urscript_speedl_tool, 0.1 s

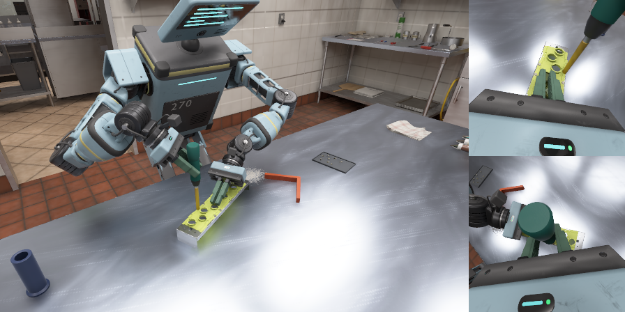R -106 413 655, 72 70 -4, -6 0 -100, 29. L -56 538 672, -35 45 -82, -92 0 40, 7. Base. Camera 601, 0 49 87, 100 0 0

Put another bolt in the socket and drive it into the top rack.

speedl(in_tool([0.000, 0.000, 0.000, 0.00, 0.00, 0.00]), a=5) # right
rq_move(255) # right
speedl(in_tool([0.000, 0.000, 0.000, 0.00, 0.00, 0.00]), a=5) # left
rq_move(235) # left
set_base([0.000, 0.000, 0.00])
